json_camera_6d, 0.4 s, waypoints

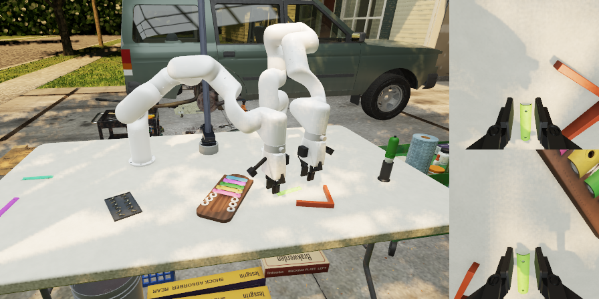R 183 134 1046, 4 91 42, -43 -36 83, 30. L 332 93 1105, -4 91 40, 42 38 -82, 30. Camera 1360, 0 -91 -41
{"right": {"position": [0.183, 0.134, 1.046], "rotation": [-0.904, 0.210, -0.372, -0.426, -0.365, 0.828], "gripper": 0.030}, "left": {"position": [0.332, 0.093, 1.105], "rotation": [0.905, -0.139, 0.403, 0.425, 0.379, -0.822], "gripper": 0.030}}

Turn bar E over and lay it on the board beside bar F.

{"right": {"position": [0.177, 0.142, 1.046], "rotation": [-0.904, 0.209, -0.372, -0.425, -0.364, 0.828], "gripper": 0.030}, "left": {"position": [0.326, 0.113, 1.110], "rotation": [0.905, -0.135, 0.404, 0.424, 0.374, -0.825], "gripper": 0.030}}
